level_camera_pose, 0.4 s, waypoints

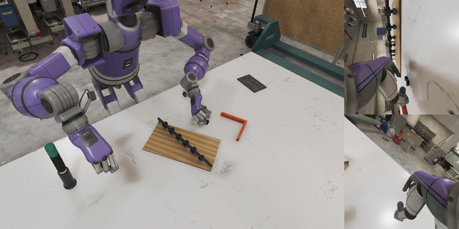R -187 574 389, 0 100 0, 74 0 -68, 21, tips 17 22 106, 17 71 108, 7 44 74, -10 41 66. L 181 818 811, 75 55 -37, 42 4 91, 19, tips 16 -23 106, 17 -70 107, 6 -44 74, -10 -40 66. Base. Camera 1596, 0 69 72, 100 -1 0
R453644347500600500574500432021t500500500i500500500m500500500r500500500 L545704453575555463542504591019t500500500i500500500m500500500r500500500 B500500500

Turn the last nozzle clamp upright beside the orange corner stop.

Rt500500501i500499500m500500499 L546709453575555464541504591019t501500500i501500500
